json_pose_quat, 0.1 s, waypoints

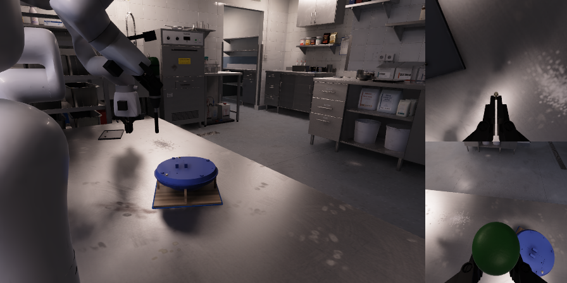R 373 127 282, 70 10 -71, 14 -99 0, 33. L 404 490 69, 0 1 -100, 79 -61 0, 2. Camera 101 -587 343, 54 79 -30, 83 -56 1
{"right": {"position": [0.373, 0.127, 0.282], "rotation": [0.026, -0.921, -0.064, -0.383], "gripper": 0.033}, "left": {"position": [0.404, 0.490, 0.069], "rotation": [0.003, -0.898, -0.440, -0.003], "gripper": 0.002}}

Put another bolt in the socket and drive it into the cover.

{"right": {"position": [0.373, 0.127, 0.283], "rotation": [0.027, -0.921, -0.064, -0.383], "gripper": 0.000}, "left": {"position": [0.410, 0.463, 0.071], "rotation": [0.008, -0.950, -0.311, -0.014], "gripper": 0.001}}
